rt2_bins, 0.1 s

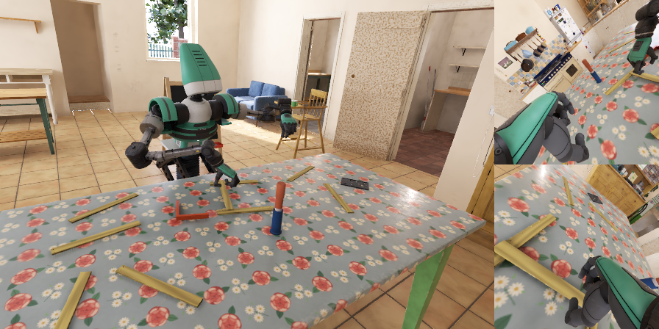R 540 -127 824, -5 -9 -99, 46 88 -11, 24, tips 16 20 106, 16 75 108, 6 43 74, -10 40 66, -21 39 60. L 550 241 1008, 21 -15 -97, -79 55 -26, 24, tips 17 -19 106, 17 -74 107, 6 -43 74, -10 -40 66, -21 -39 59. Base. Camera 1452 -831 1424, -68 62 -38, 65 76 6

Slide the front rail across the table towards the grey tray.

0 128 129 124 128 128 128 191 128 128 128 128 128 128 128 128 128 128 128 128 128 128 128 128 128 128 128 128 128 191 128 128 128 128 128 128 128 128 128 128 128 128 128 128 128 128 128 128
